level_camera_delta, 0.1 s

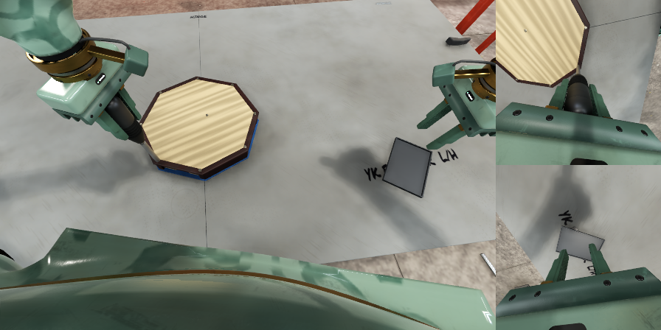R 374 354 239, -1 100 0, -3 0 100, 40. L -221 307 230, 0 100 -1, -28 -1 -96, 36. Base. Camera 495, 0 90 43, 100 0 0

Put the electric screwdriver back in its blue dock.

R500500500 L500502499500500500478 B500500500
